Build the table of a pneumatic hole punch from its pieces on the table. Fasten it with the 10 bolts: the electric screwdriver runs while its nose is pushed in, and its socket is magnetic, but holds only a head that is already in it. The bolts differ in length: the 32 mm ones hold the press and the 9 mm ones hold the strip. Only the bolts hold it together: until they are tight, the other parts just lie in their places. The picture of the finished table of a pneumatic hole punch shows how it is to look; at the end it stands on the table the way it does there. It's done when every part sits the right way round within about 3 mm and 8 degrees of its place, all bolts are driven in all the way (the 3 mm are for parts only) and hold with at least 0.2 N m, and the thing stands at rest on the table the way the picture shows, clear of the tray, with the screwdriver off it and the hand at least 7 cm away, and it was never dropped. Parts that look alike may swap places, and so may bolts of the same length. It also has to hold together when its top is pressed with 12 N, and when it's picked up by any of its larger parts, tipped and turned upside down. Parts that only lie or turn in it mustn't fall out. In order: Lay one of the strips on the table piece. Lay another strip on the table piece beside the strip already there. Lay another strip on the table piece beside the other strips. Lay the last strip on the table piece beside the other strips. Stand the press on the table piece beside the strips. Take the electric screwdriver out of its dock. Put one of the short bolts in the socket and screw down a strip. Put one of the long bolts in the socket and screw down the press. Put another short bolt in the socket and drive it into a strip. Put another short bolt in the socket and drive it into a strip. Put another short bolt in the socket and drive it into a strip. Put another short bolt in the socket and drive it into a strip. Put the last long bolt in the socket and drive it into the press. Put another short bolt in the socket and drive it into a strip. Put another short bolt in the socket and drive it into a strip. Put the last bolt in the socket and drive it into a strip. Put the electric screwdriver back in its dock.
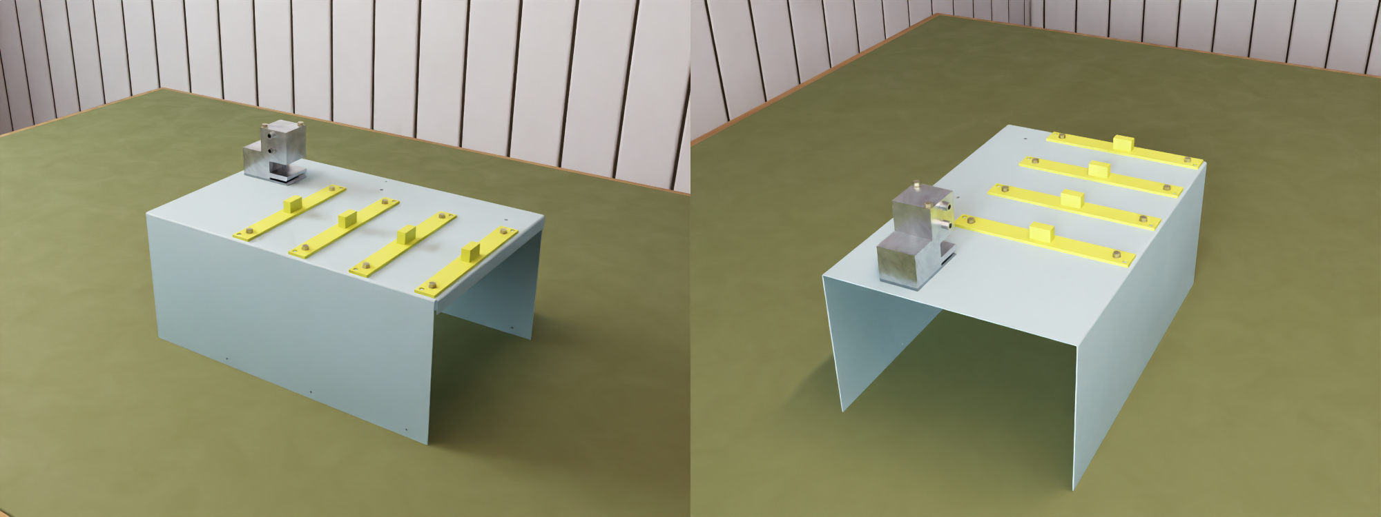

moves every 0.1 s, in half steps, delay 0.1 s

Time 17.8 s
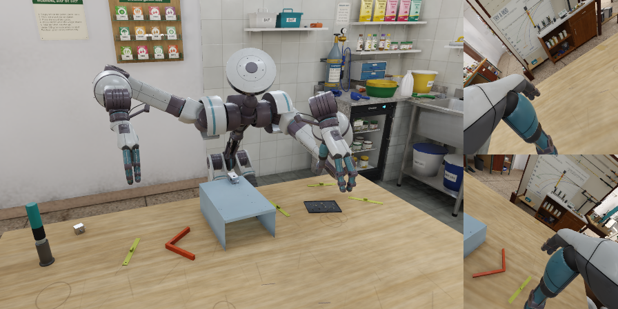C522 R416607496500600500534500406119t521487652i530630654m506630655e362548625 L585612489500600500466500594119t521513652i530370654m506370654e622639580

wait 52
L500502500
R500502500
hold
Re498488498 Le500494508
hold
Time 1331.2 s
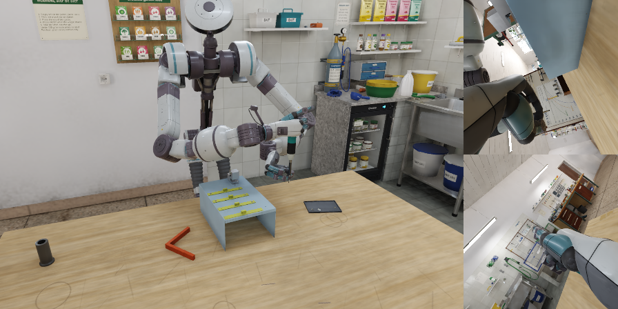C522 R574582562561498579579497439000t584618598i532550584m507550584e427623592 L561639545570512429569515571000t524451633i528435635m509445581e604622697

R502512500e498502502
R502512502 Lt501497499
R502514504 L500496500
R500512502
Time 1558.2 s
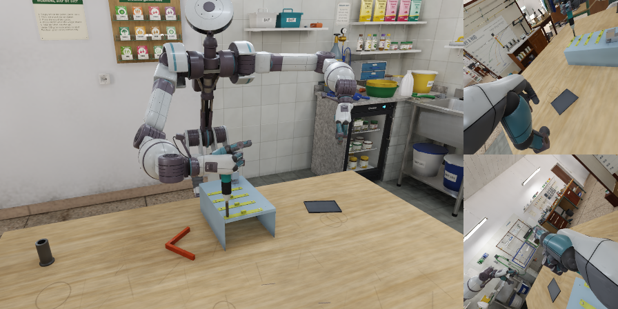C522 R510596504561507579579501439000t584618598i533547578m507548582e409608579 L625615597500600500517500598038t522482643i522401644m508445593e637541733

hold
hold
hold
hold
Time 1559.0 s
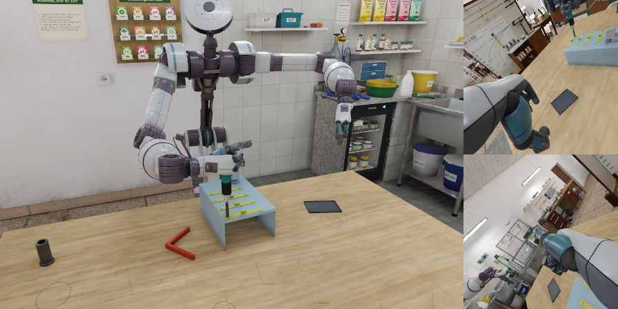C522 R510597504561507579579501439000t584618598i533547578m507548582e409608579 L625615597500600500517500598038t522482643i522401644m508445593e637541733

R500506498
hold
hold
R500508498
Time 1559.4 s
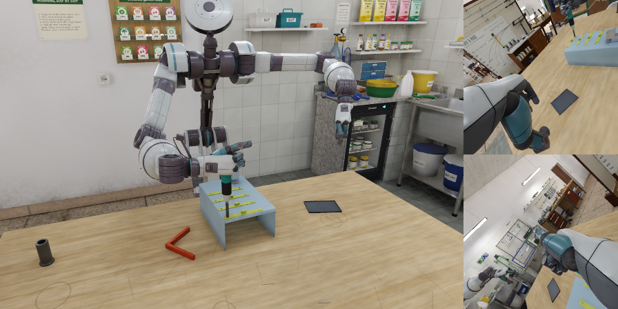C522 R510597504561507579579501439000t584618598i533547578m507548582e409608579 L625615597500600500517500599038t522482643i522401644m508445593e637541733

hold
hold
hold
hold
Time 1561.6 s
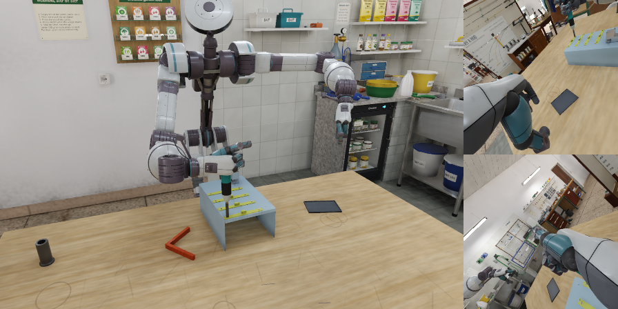C522 R509597504561507579579501439000t584618598i533547577m507547582e423614583 L625615597500600500517500598038t522482643i522401644m508445593e637541733

hold
hold
hold
hold
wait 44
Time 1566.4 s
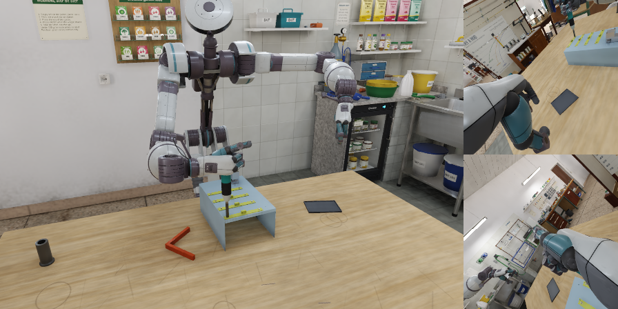C522 R509597504561507579579501439000t584618598i533547577m507547582e423614583 L625615597500600500517500598038t522482643i522401644m508445593e637541733

hold
hold
hold
hold
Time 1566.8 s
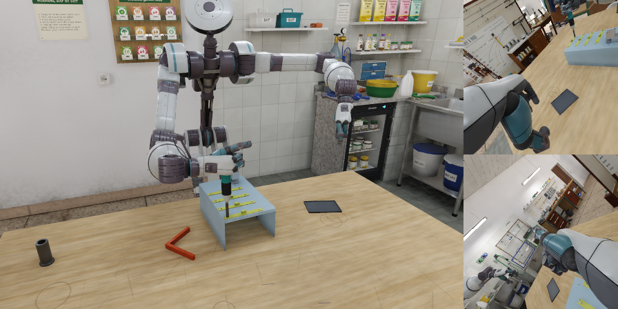C522 R509597504561507579579501439000t584618598i533547577m507547582e423614583 L625615597500600500517500599038t522482643i522401644m508445593e637541733

hold
hold
hold
hold
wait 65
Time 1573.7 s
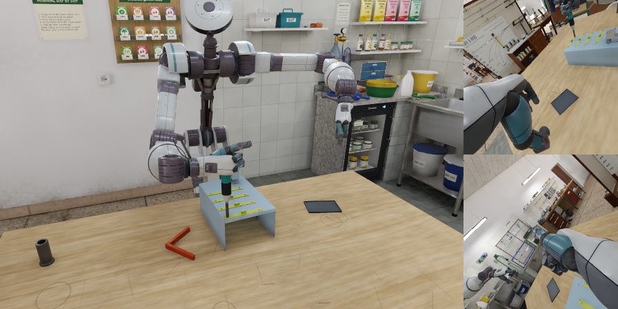C522 R509597504561507579579501439000t584618598i533547577m507547582e423614583 L625615597500600500517500598038t522482643i522401644m508445593e637541733

hold
hold
hold
hold
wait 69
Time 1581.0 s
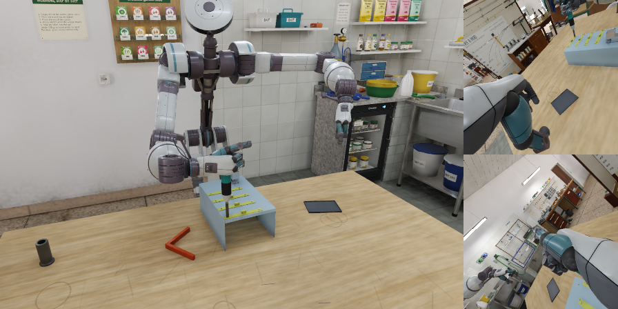C522 R509597504561507579579501439000t584618598i533547577m507547582e423614583 L625615597500600500517500598038t522482643i522401644m508445593e637541733

hold
hold
hold
hold
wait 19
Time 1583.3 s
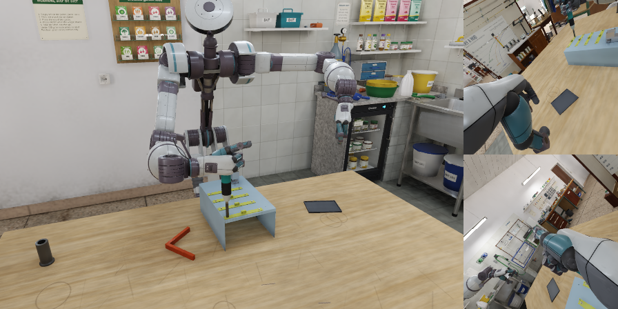C522 R509597504561507579579501439000t584618598i533547577m507547582e423614583 L625615597500600500517500599038t522482643i522401644m508445593e637541733

hold
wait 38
R502506498
R502504498
R502500500
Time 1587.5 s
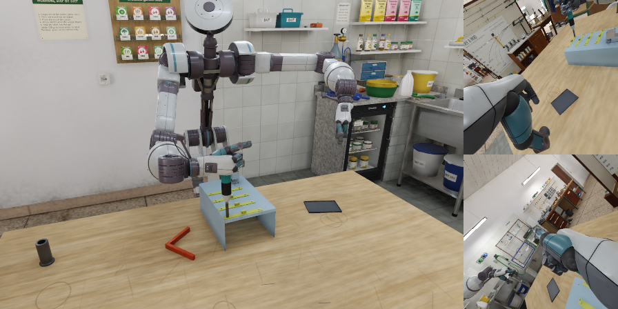C522 R509597504561507579579501439000t584618598i533547577m507547582e423614583 L625615597500600500517500598038t522482643i522401644m508445593e637541733

R500496500
R500488500
R498480498502502498500
R492472498
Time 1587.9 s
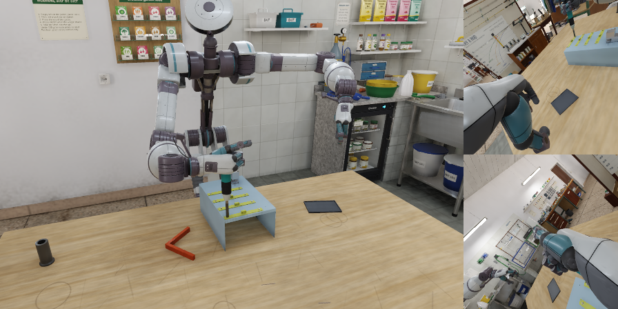C522 R510596504561507579579501439000t584618598i533547577m507547582e423614583 L625615596500600500517500599038t522482643i522401644m508445593e637541733

R478468497500506498500
R466476494500510498500
R450486491500514500500
R441492486498516500500
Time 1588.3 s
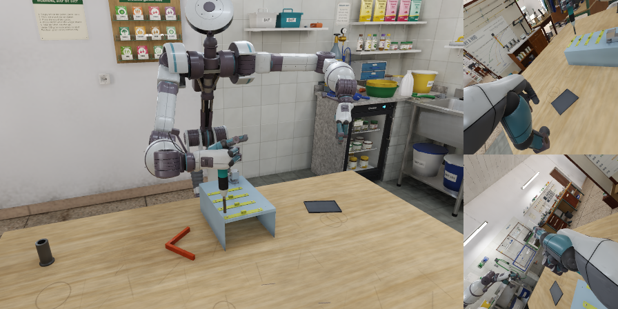C522 R506591503564504577577501436000t584618598i532547577m506547582e420615584 L625615596500600500517500598038t522482643i522401644m508445593e637541733

R433500484498518500500
R431504484500520500500
R429504484500520500500
R429502484498520500500
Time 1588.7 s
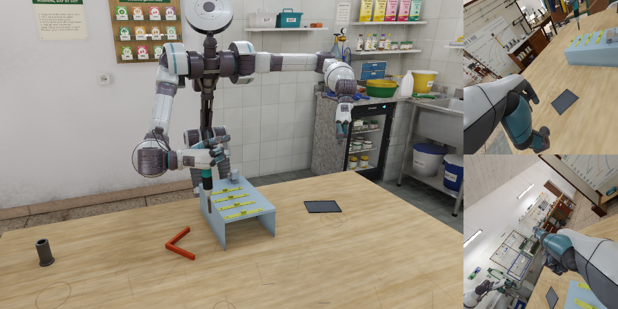C522 R494590500573504568568500427000t584618598i532547577m506547582e411620588 L625615596500600500517500598038t522482643i522401644m508445593e637541733

R429502482498520500500
R429504482500520500500
R427504482500520500500e455512523
R427504482500520500500
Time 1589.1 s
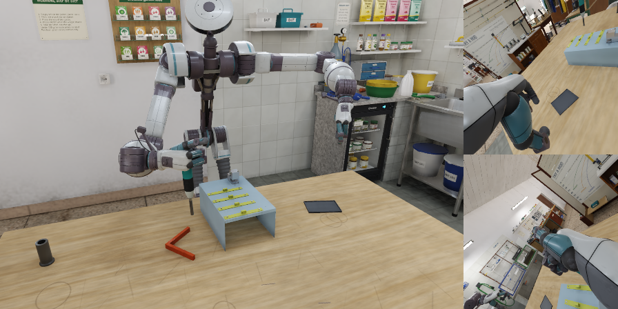C522 R480591495582503557557500418000t584618598i532547577m506547582e403624593 L625615596500600500517500599038t522482643i522401644m508445593e637541734

R429504482498518500500
R431506482498518500500
R431504484498520500500
R431502484500520500500
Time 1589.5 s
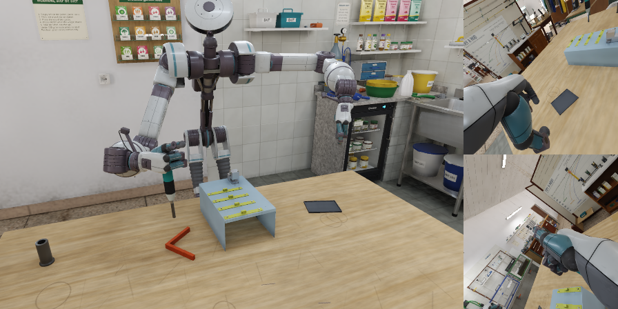C522 R465592491589503546546499411000t584618598i532547577m506547582e395626598 L625615596500600500517500599038t522482643i522401644m508445593e637541733

R431504486500520500500
R429502486500520500500
R431504486500520500500
R431504482500520500500
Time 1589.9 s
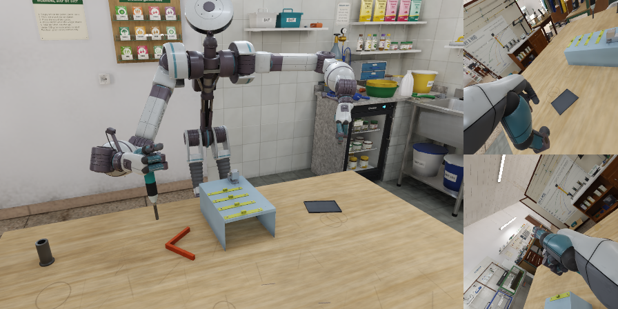C522 R452592487595501533533499405000t584618598i532547577m506547582e389628603 L625615596500600500517500598038t522482643i522401644m508445593e637541733

R431502482500520502500
R431502484500520502500
R431504486498520500500
R433506486498520500500
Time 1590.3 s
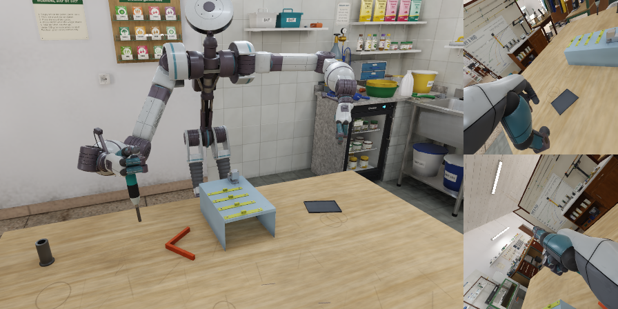C522 R437593483598501519519500402000t584618598i533547577m506547582e383629607 L625615596500600500517500598038t522482643i522401644m508445593e637541733

R433506486500520500500t497501500
R431504484500520502500t495503499
R431502484500520502500t494503499
R429498484500520502500t494503499 L500500500
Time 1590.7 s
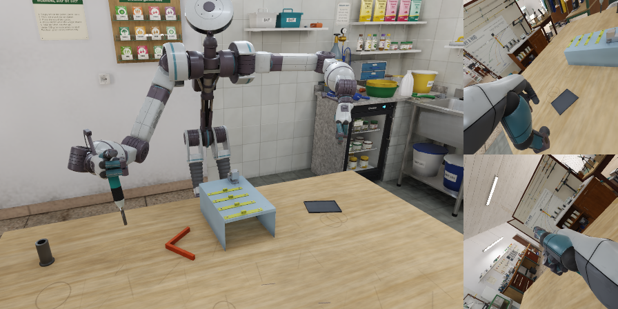C522 R424595479600500505505499400000t581619598i533548576m507547582e379631611 L625615596500600500517500598038t522482643i522401644m508445593e637541733

R433500486502520502500t495502499
R433500484500520502500t495502499
R433502484500520502500
R433502484502520502500t497501499
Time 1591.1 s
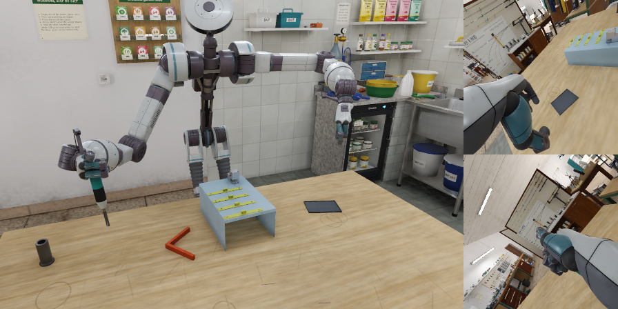C522 R409595475600500492492500400000t574622597i533548576m507547582e375631614 L625615596500600500517500598038t522482643i522401644m508445593e637541733

R433502484502522502500
R435502486502522504500
R437504486502520504500
R437502484502520504500
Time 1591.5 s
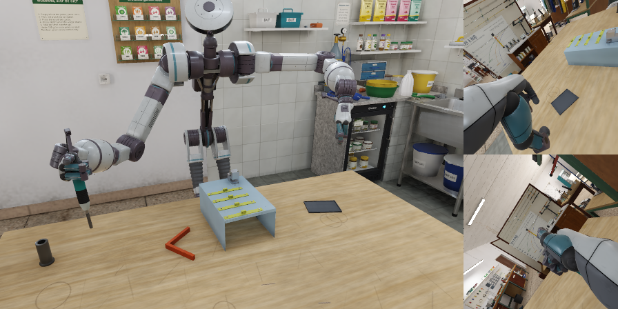C522 R396596471597500477477500403000t571623596i533548576m507547582e372631616 L625615596500600500517500598038t522482643i522401644m508445593e637541733

R435504482502520504500
R433504482502520504500
R433502482502522504500
R433500482502522502500
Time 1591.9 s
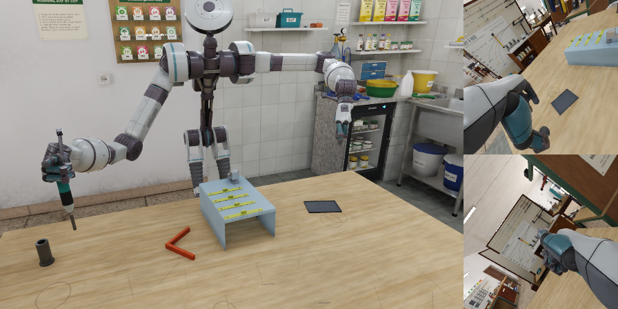C522 R382597467594502465465501406000t571623596i533548576m507547582e369630617 L625615596500600500517500598038t522482643i522401644m508445593e637541733

R435500482502522502500
R435500482502520504500
R435502482502520504500
R437504484502520504500
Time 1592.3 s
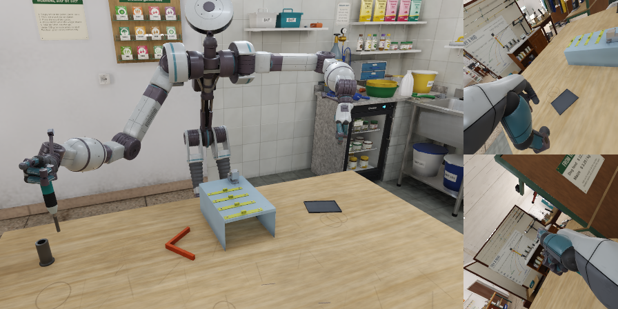C522 R368597463588503452452502412000t571623596i533548576m507547582e366629617 L625615596500600500517500599038t522482643i522401644m508445593e637541733

R447510487502518502500
R457514489502514502500
R470520492502510502500
R480522495502508504500
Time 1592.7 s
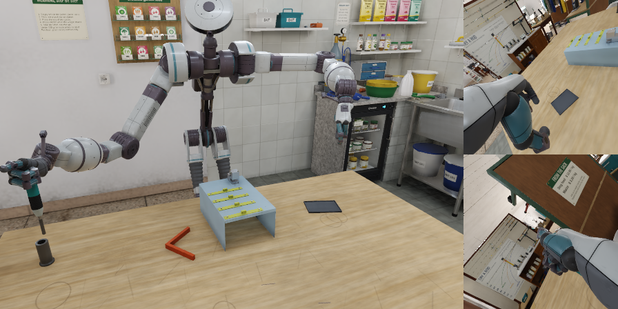C522 R357599459581504442442502419000t571623596i533548576m507547582e365628617 L625615596500600500517500598038t522482643i522401644m508445593e637541733

R490520497m501503492
R496514498
hold
R500502500
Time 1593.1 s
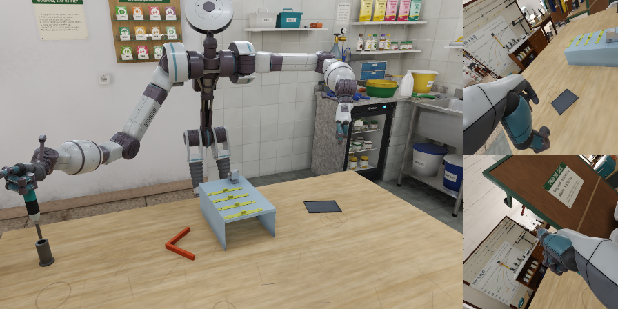C522 R354604458579504439439501421000t571623596i533548576m507547582e366628617 L625615596500600500517500598038t522482643i522401644m508445593e637541733

R500498502504500502500
hold
hold
hold
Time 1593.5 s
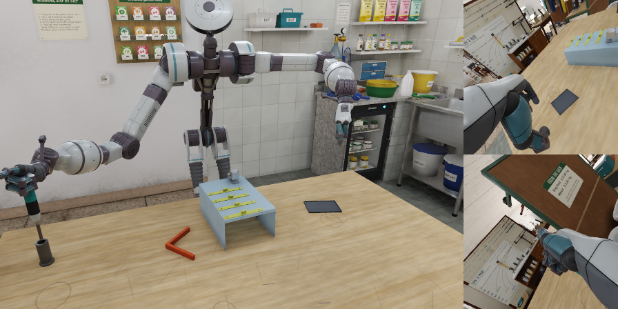C522 R354604458579505439439502421000t571623596i533548576m507547582e365628617 L625615596500600500517500598038t522482643i522401644m508445593e637541733

hold
hold
R500498500
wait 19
R500500500
R500502498504500502500
R502504498
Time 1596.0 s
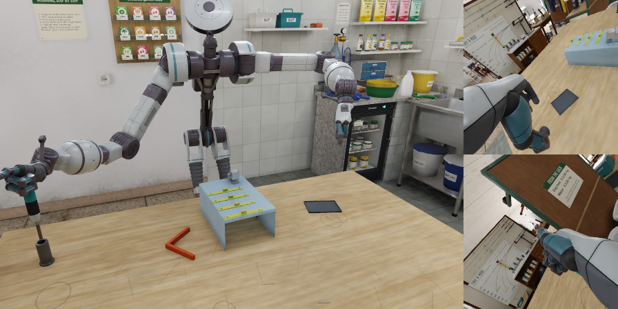C522 R354604458579505439439502421000t571623596i533548576m507547582e365628617 L625615596500600500517500598038t522482643i522401644m508445593e637541733

R502508496506500504500
R502516494508500504500
R500520492508500504500
R502524494508500504500
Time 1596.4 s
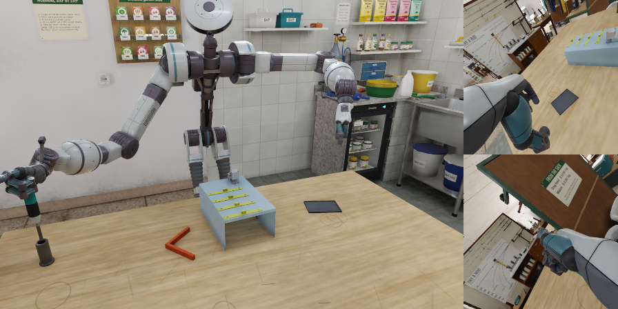C522 R354607457579509440439504421000t571623596i533548576m507547582e365627617 L625615596500600500517500598038t522482643i522401644m508445593e637541733

R500528496
R500534498504500504500
R500538500
R500540502
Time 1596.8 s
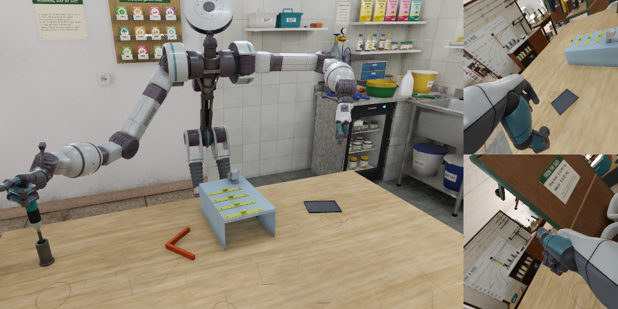C522 R354614456579511440439505421000t571623596i533548576m507547582e365627616 L625615596500600500517500598038t522482643i522401644m508445593e637541733

R498540502
R498540500
R498534500
R498530500
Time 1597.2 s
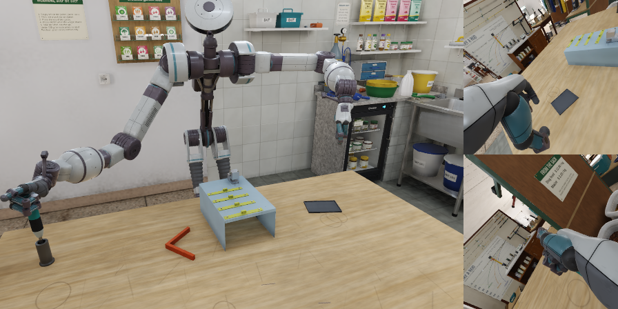C522 R354622456579511440439505421000t571623596i533548576m507547582e367629616 L625615596500600500517500598038t522482643i522401644m508445593e637541733

R500524500
R502520500
R502514502
R500510502
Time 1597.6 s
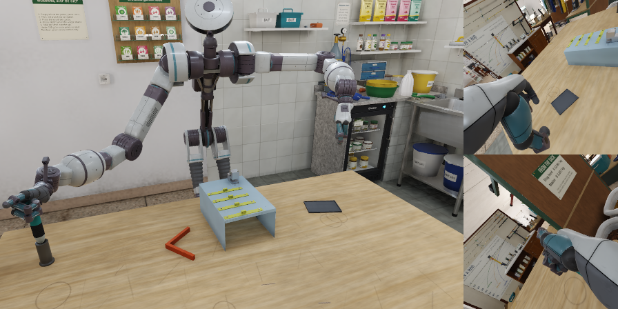C522 R354627456579511440439505421000t571623596i533548576m507547582e369629616 L625615596500600500517500599038t522482643i522401644m508445593e637541733

hold
R500500500
hold
hold
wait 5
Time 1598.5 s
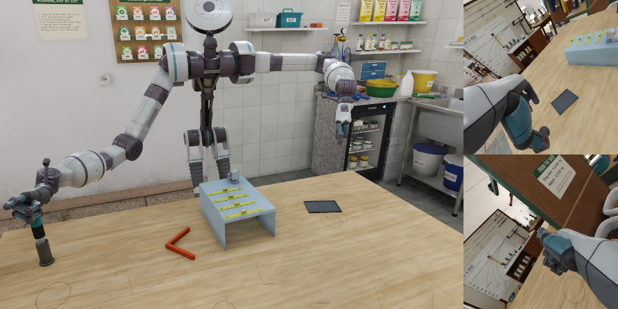C522 R354628456579511440439505421000t571623596i533548576m507547582e370629616 L625615596500600500517500599038t522482643i522401644m508445593e637541733

R500500500
R500502500
R500504500
R500506500
R500506500
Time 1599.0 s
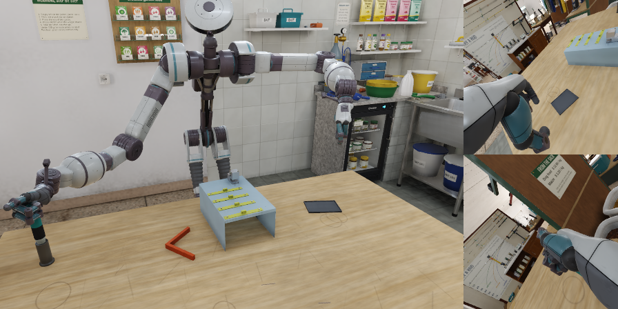C522 R354629456579511440439505421000t571623596i533548576m507547582e370629616 L625615596500600500517500598038t522482643i522401644m508445593e637541733

R500504500
R500498500
hold
hold
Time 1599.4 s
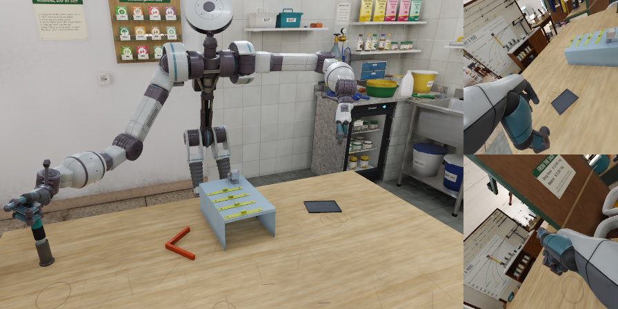C522 R354630456579512440439505421000t571623596i533548576m507547582e370629616 L625615596500600500517500599038t522482643i522401644m508445593e637541733

hold
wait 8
R500500500500500500500i500501495
Rt501499501i499501504m500503502
Rt504499501i499512531m500516531
